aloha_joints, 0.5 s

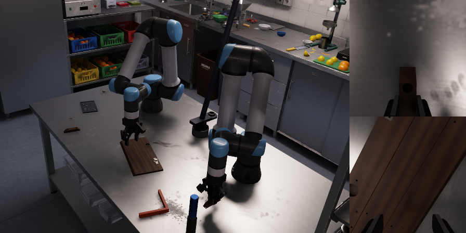R joints 27 13 119 133 90 105, 433 -74 833, 0 1 -100, 98 21 1, 63. L joints -38 -11 147 136 91 -38, 370 491 819, -1 1 -100, 0 -100 -1, 19. Camera 1267 1269 1892, -56 -67 -50, -79 62 5
[-0.658, -0.195, 2.567, 2.375, 1.581, -0.660, 0.23, 0.477, 0.234, 2.076, 2.318, 1.563, 1.835, 0.74]

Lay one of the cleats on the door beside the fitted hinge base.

[-0.265, -0.145, 2.515, 2.370, 1.570, -0.361, 0.00, 0.206, 0.099, 2.244, 2.352, 1.557, 1.170, 0.74]
